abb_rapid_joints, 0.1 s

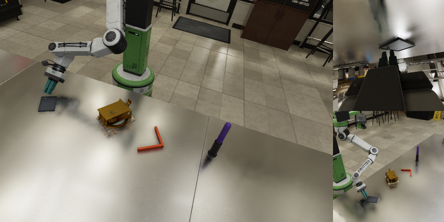R joints -34 62 120 107 -3 -72 84, 786 -162 42, 74 -8 -67, 10 99 0, 9. Torso joints 507. Base. Camera 1498 596 846, -73 -10 -68, -28 94 17
MoveAbsJ [-34.0,61.7,119.7,106.5,-2.5,-71.6,84.2], vmax, fine, tool0;
g_MoveTo 9.2;
Set_torso [506.8];
Set_base [0.0,0.0,0.0];

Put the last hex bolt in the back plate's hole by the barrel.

MoveAbsJ [-33.7,62.0,119.3,105.7,-3.0,-70.7,84.6], vmax, fine, tool0;
Set_base [0.0,-0.1,0.0];
